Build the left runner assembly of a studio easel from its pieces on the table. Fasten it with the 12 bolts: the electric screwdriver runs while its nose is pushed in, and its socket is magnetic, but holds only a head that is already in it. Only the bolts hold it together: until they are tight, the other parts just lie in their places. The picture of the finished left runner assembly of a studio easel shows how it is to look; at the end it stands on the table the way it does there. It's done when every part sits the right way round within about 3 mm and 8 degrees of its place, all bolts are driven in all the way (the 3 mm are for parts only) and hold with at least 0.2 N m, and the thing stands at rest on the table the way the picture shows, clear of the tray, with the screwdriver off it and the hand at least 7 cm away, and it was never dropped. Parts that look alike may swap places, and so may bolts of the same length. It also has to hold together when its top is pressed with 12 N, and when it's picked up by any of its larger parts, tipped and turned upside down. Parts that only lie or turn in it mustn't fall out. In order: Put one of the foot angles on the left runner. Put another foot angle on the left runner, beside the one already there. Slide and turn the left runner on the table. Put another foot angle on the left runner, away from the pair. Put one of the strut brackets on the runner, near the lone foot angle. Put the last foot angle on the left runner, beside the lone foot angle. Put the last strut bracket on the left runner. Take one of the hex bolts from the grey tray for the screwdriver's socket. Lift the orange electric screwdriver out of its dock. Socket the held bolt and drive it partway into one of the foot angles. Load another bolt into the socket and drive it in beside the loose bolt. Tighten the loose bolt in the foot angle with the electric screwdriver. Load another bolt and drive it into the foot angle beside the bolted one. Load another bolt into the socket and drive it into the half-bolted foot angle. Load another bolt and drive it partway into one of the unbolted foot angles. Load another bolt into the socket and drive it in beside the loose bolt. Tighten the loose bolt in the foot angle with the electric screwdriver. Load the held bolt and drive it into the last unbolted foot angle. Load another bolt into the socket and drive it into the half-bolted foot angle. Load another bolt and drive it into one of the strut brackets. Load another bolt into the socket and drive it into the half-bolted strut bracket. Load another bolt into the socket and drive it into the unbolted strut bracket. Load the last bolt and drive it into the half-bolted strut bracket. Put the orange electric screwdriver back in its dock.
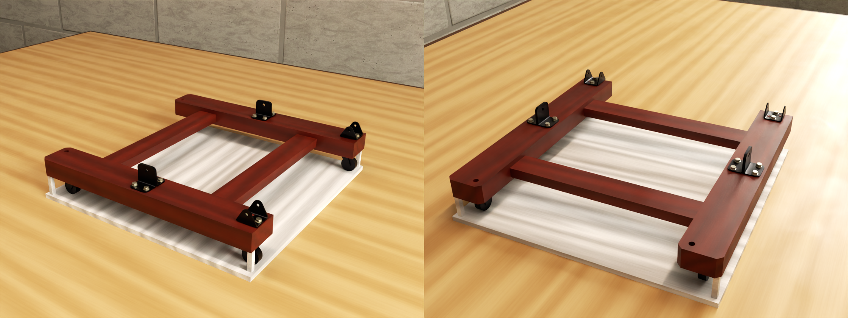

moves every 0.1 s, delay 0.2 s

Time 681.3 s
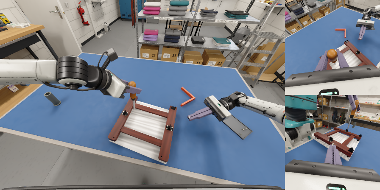C549 R562625317409531473472501596002e616562273 L495585334552571548568500427035e388526283

R500500500500496500500 L549494489500508499500
L549494490500508500500e540493518
L550494491500508500500
L550494490500508500500
L549493490500507499500
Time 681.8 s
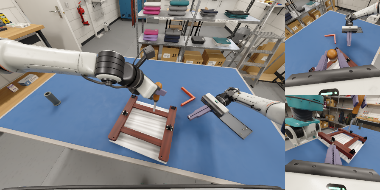C549 R562624317412531464462501592002e610564278 L522582329558571540557499418035e409523296

L549494490500507499500
L549494490500508499500
L546495490500507500500
L542497491500506500500
L534500493501505499500
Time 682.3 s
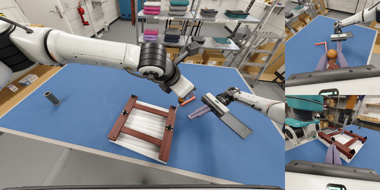C549 R562624317412531464462501593002e610564278 L550578324564571530544499410035e433521302

L524504495501504499500
L513507497
L505509499500501500500
L501508500
L500505500
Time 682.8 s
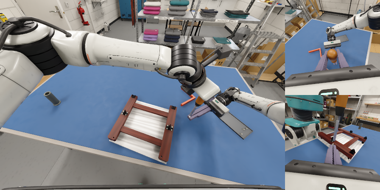C549 R562624317412531464462501593002e610564278 L566580320566571525536499407035e448524302

hold
hold
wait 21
L499500500
L499501500
L499502500
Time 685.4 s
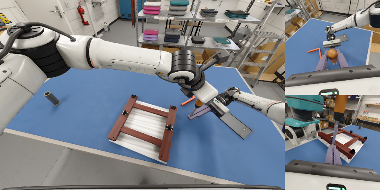C549 R562624317412531464462501593002e610564278 L567582320566571525536499407035e448525302

L500502500
L500502500
L500502500
hold
L500500500
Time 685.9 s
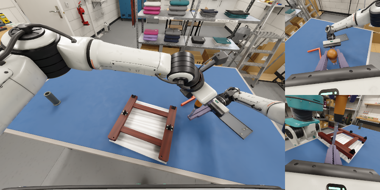C549 R562624317412531464462501593002e610564278 L567584320566571525536499407035e448526302

hold
hold
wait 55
R500499499500500500514
R500499499500500500507
hold
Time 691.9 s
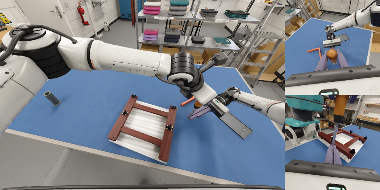C549 R562624317412531464462501593002e610564278 L567584320566571525536499407035e448526302

hold
hold
R500501500 L500499499
R501500501 L500498499
R503499501 L500496499
